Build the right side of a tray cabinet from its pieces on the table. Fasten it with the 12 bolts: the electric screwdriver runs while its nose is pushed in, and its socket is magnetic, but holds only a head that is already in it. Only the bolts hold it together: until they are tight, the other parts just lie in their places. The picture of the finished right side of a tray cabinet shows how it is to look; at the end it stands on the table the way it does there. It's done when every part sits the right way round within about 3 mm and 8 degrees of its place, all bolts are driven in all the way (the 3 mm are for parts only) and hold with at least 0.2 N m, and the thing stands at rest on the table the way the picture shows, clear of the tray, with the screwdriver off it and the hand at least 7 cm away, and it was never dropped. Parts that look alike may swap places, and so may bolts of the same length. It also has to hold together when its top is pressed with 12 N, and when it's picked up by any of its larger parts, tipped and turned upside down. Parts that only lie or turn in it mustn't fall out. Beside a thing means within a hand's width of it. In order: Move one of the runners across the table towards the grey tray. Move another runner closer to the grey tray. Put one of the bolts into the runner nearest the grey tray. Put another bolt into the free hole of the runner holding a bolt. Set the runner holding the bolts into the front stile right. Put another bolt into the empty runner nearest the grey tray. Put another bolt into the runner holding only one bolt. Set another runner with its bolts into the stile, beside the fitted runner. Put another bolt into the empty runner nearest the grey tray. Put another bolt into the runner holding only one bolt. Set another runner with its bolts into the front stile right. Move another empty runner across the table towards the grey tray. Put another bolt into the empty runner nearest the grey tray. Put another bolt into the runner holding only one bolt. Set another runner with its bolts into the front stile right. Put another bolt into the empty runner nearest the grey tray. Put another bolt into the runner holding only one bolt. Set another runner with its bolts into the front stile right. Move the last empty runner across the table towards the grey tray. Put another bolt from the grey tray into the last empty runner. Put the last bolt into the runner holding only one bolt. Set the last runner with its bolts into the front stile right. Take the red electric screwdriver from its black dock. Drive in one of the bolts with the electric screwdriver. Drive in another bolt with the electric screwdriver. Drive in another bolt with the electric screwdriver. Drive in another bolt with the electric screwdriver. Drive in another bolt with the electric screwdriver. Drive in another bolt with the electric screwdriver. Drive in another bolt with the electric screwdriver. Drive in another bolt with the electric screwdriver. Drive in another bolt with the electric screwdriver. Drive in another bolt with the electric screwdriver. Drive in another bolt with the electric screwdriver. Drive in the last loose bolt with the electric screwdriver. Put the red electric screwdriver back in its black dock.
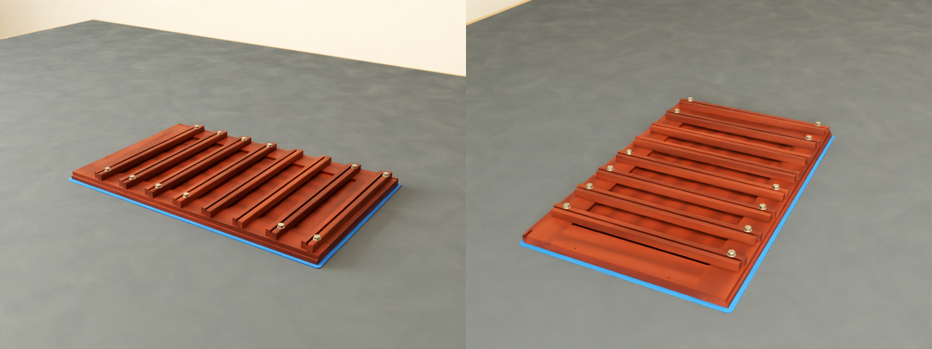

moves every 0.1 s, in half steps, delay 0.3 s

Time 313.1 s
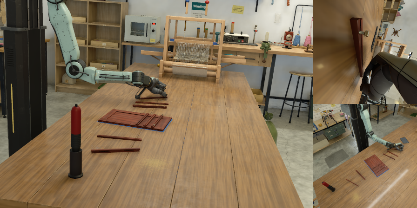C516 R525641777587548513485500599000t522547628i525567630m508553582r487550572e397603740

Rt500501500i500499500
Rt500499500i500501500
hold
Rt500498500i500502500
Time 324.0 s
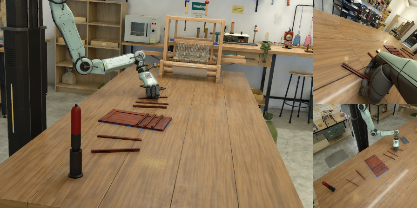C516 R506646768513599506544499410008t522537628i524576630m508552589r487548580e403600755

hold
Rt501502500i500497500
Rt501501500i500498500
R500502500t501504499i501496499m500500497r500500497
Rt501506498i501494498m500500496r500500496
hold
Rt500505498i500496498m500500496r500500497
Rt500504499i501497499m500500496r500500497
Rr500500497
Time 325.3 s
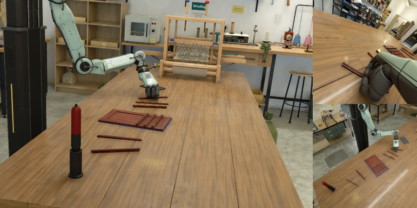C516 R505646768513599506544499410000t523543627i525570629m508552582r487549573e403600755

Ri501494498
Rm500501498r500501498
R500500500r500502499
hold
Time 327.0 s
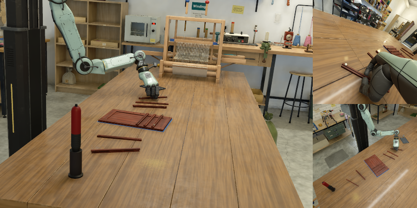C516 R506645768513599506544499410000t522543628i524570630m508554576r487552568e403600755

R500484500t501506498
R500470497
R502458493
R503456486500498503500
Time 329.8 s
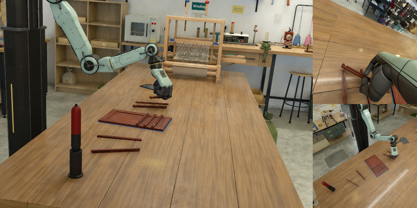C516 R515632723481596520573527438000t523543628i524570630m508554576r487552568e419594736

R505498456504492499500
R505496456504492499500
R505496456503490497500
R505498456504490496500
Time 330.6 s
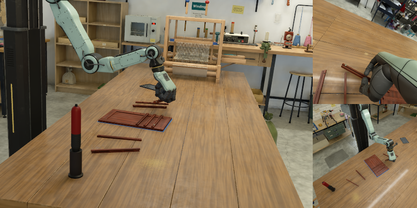C516 R518631704480595524582530452000t523543628i524570630m508554576r487552568e422591725

R504496458503492494500
R502494456502492493500
R502496456502492493500
R504498455500494494500
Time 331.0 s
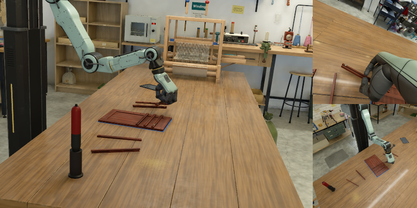C516 R519630694482595525586528458000t523543628i524570630m508554576r487552568e424589720

R504496455500494494500
R502496456500494492500
R500496456500494492500
R498496458500494492500
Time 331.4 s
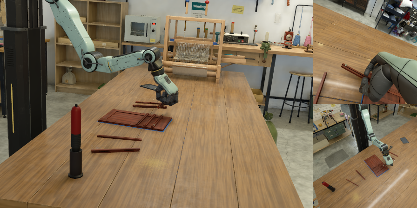C516 R520629684484595525590525463000t523543628i524570630m508554576r487552568e424587714

R500496456499494493500
R500500456499494493500
R501502458499494493500
R500506456497494491500
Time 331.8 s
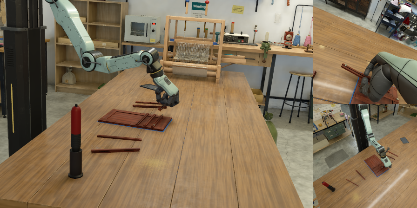C516 R521629675489596525593519468000t523543628i524570630m508554576r487552568e424585709

R501508458497496491500
R500514459497496491500
R498520460497496491500
R498526463497498491500
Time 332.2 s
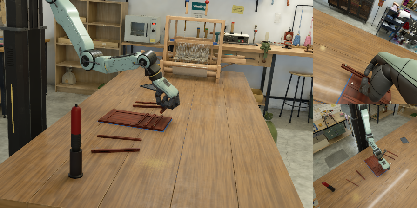C516 R521629664493597524595513473000t523543628i524570630m508554576r487552568e424583703

R499530470497498491500
R499532479
R499530490
R500522497499500499500
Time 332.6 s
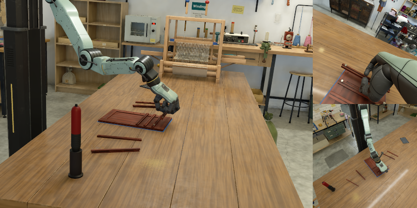C516 R521634655499597522597507475000t523543628i524570630m508554576r487552568e423581699

hold
R500502500
hold
hold
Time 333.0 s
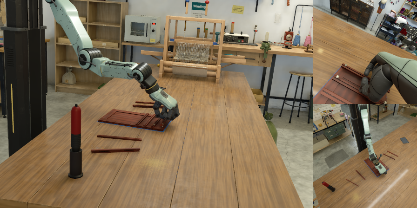C516 R521640653500598522597506476000t523543628i524570630m508554576r487552568e423581698

hold
hold
hold
hold
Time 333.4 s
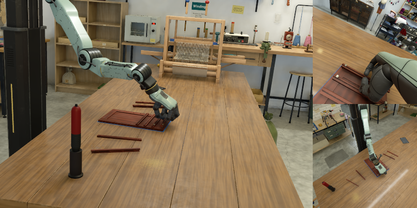C516 R521640653500598522597505476000t523543628i524570630m508554576r487552568e423581698

hold
hold
hold
hold
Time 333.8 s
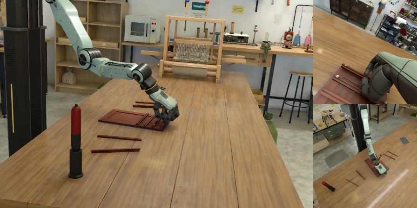C516 R521640653500598522597505476000t523543628i524570630m508554576r487552568e423581698

hold
hold
hold
hold
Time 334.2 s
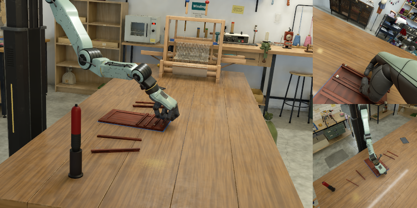C516 R521640653500598522597505476000t523543628i524570630m508554576r487552568e423581698

hold
hold
hold
hold
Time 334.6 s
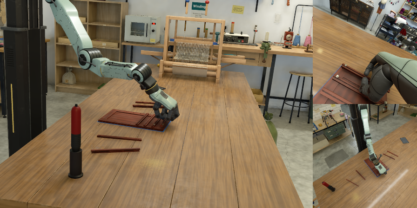C516 R521640653500598522597505476000t523543628i524570630m508554576r487552568e423581698

hold
hold
R499502501499500501500
R499504501497502503500
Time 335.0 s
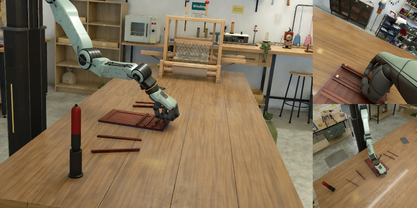C516 R521640653500598522597505476000t523543628i524570630m508554576r487552568e423581698

R500504503497502503500
R501502501
hold
hold
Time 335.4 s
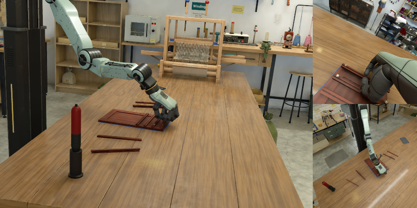C516 R521641653499598520597506475000t523543628i524570630m508554576r487552568e423581699

hold
hold
hold
hold
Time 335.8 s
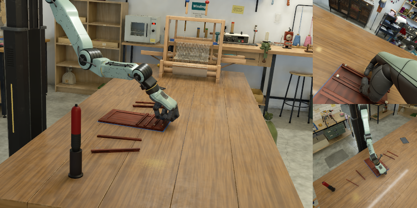C516 R521641653499598520597506475000t523543628i524570630m508554576r487552568e424581699

hold
hold
hold
hold
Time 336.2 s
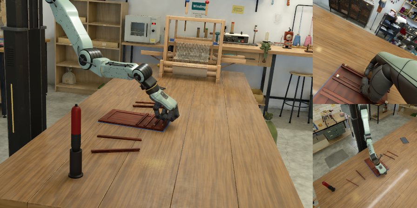C516 R521641653499598520597506475000t523543628i524570630m508554576r487552568e424581699

hold
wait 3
R500504500
R500508500
R500512500
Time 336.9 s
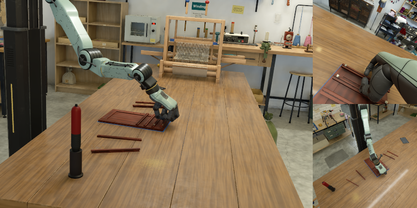C516 R521641653499598520597506475000t523543628i524570630m508554576r487552568e424581699

R500510500
hold
hold
hold
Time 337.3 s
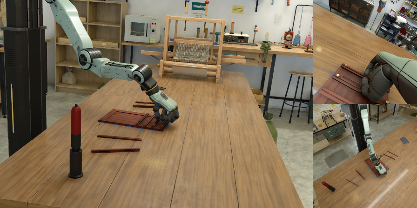C516 R521643653499598520597506475000t523543628i524570630m508554576r487552568e424581699

hold
hold
hold
hold
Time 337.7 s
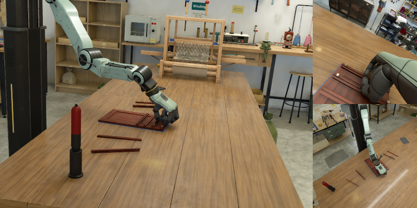C516 R521643653499598520597506475000t523543628i524569630m508554576r487552568e424581699

hold
hold
hold
hold
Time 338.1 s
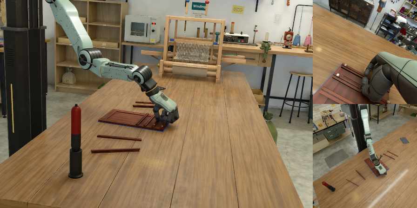C516 R521643653499598520597506475000t523543628i524569630m508554576r487552568e424581699

hold
hold
Rt500504499i500497499
Rt500501500i500499500
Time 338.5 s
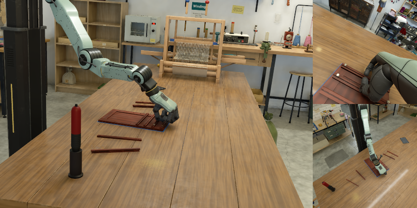C516 R521643653499598520597506475000t523544628i524569630m508554576r487552568e424581699

Rt500499500i500501500
hold
Rt500498500i500502500
Rt500498500i500502500m500499503r500499502
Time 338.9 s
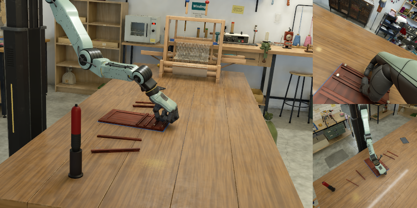C516 R521643653499598520597506475000t523544628i524569630m508554576r487552568e424581699

Ri500502500m500499506r500498505
Rm500500507r500499506
Rt500499500m500500507r500499506
Rm500500507r500499506
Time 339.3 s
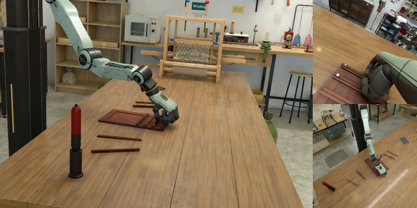C516 R521643653499598520597506475001t523542628i524570630m508553576r487552568e424581699

Ri500501501m500500503r500498505
Rm500500503
Rm500500502r500499502
hold
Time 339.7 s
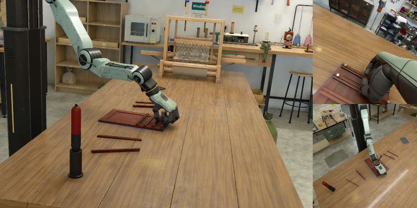C516 R521643653499598520597506475002t523541628i524572630m508553586r487550576e424581699

hold
Rm500500501
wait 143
R499496501
R500486503
R501476513
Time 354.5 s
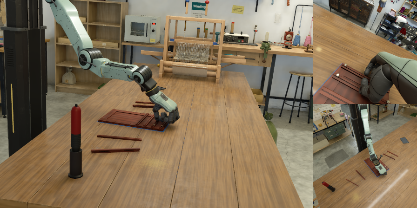C516 R521643653499598520597506475003t522541628i524573631m508552590r487548580e424581699

R503476538500498503500
R506480564500498506500
R505488584500496508500
R506492596500494508500
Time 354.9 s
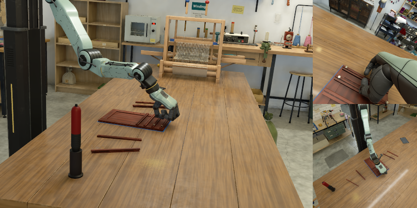C516 R521639657498598520597507475003t522541628i524573631m508552590r487548580e423583701

R505496598500496508500
R505496598500496508500
R505498598500496508500
R505500601498496507500
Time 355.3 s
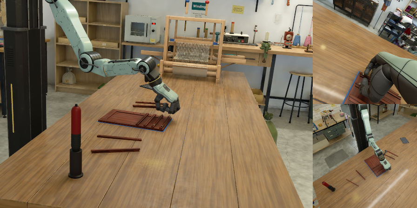C516 R522637677492598519597512478003t522541628i524573631m508552590r487548580e422588712

R505500601497496506500
R502500600497496506500
R499500600497498506500
R498500599497498506500
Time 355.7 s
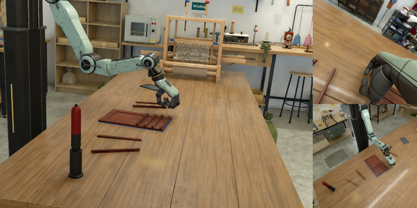C516 R523637699487598516597516480003t522541628i524573631m508552590r487548580e420591722

R498498599497498503500
R496498598497498503500
R493500600497498503500
R495498602496498501500
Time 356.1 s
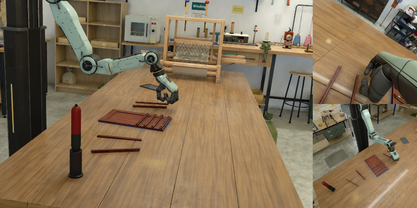C516 R522636718483598513596519481003t522541628i524573631m508552590r487548580e419593729

R492500599496498501500
R491502597496498501500
R489502599496498498500
R489500599497498497500
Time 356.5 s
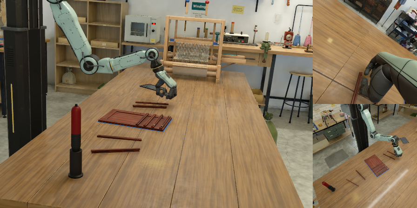C516 R520636740482598510596519481003t522541628i524573631m508552590r487548580e417595738

R488500597497500497500
R486502599497500497500
R486502599496500496500
R486500599496500496500
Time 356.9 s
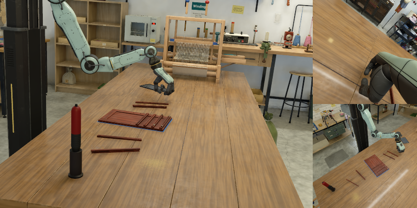C516 R517636765484598506597517481003t522541628i524573631m508552590r487548580e414596748

R485498600497498494500
R483500599497498494500
R482500597499500493500
R481496596500500492500
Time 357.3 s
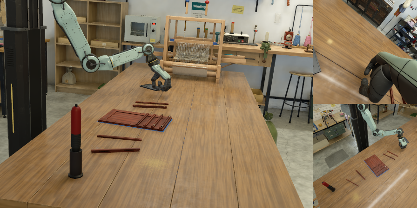C516 R515637784487599503597514481003t522541628i524573631m508552590r487548580e413596755

R478496596500500492500
R478498593500500492500
R481504582500500492500
R486514563500500494500
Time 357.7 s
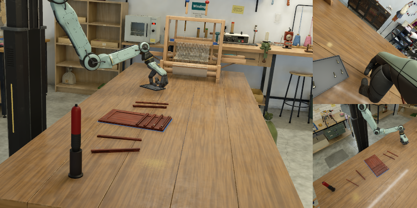C516 R510636808493600501598507481003t522541628i524573631m508552590r487548580e411595765

R493524537
R498528513
R499516501
R499504499
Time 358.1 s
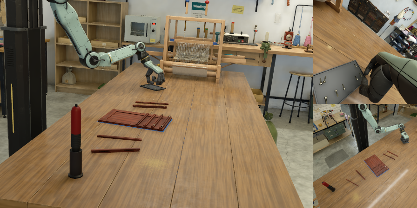C516 R507639822497600500598503481003t522541628i524573631m508552590r487548580e410593771

hold
hold
hold
hold
hold
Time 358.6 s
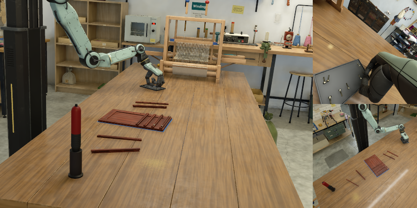C516 R507641822497600501598503481003t522541628i524573631m508552590r487548580e410593771

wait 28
R500502506
R502506514500500497500
R504510516
R502514514
R503514509
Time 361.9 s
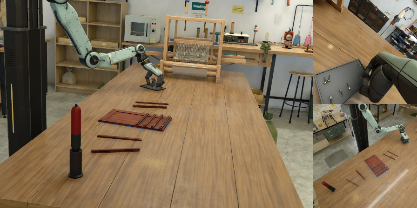C516 R507642823497600501598503481003t522541628i524573631m508552590r487548580e410593771

R500514503
R500508500
R499504499
Ri499500500
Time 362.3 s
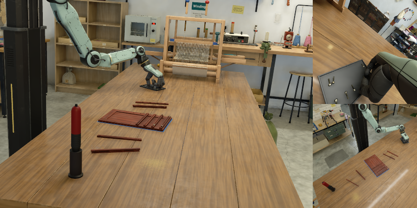C516 R508645825498600501598502481003t522541628i524573631m508552590r487548580e411592773

hold
Ri499501500
hold
Rt500502501i500498501
Rt500501500i500499500
Rt500503499i500497499m500500497r500500498
Rt500506497i501495498m500499496r500500496
Rt500504498i500497499
Rt500504499i500497499m500500496r500500496
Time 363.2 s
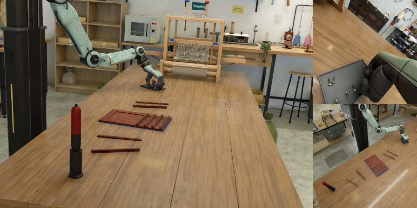C516 R508645825499600501598501481001t523542629i524571630m508552590r487548580e411592773

Rt500502500i500498500m500500496r500500497
Rt500502500i500497500m500500496r500500497
Rt500502500m500500496r500501497
Rt500503500i500497500m500500496r500501497
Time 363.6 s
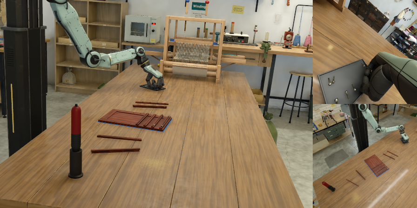C516 R507645825499600501598502481000t523546626i525568628m508552585r487548575e411592773

Rm500500496r500501497
Rt500503499i500497499m500501497r500501497
Rt501504499i501496499m500501498
Rm500502498r500501498
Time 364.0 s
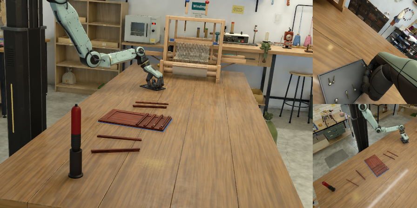C516 R508645825499600501598502481000t522548627i525565629m508552580r487549571e411592773

Rr500502499
hold
Rt500502499i500498499m500500501r500500501
Rm500499503r500499502
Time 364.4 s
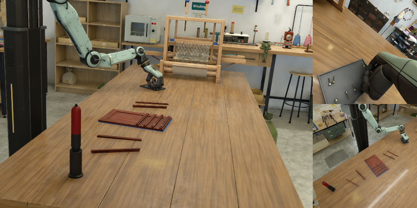C516 R508645825499600501598502481000t523549627i525564630m508553577r487550568e411592773

R500500500m500499504r500499503
R500498500
R500496500m500500502r500499502
R500492500
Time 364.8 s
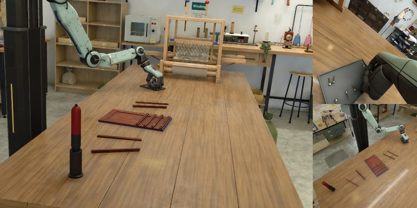C516 R508645825499600501598502481000t523549628i525564630m508553578r487551569e411592773

R500492500m500500501
hold
hold
hold
